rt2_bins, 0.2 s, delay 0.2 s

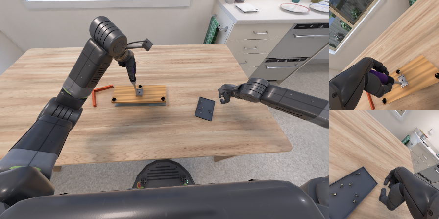R 469 -346 56, 0 1 -100, 99 -11 0, 1, tips 18 35 107, 18 59 107, 6 43 74, -10 40 66, -22 39 59. L 539 122 204, -4 5 -100, -100 -3 4, 26, tips 20 -22 124, 25 -61 125, 6 -64 125, -10 -43 56, -22 -42 51. Base. Head -3 53. Camera 108 -6 556, 53 -3 -85, -6 -100 0

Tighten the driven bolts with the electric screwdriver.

0 128 128 128 128 128 128 253 128 128 128 128 128 128 128 128 128 128 128 128 128 128 128 128 128 128 128 129 128 151 126 129 128 128 122 128 128 125 128 128 129 131 128 129 130 128 128 128 128 128
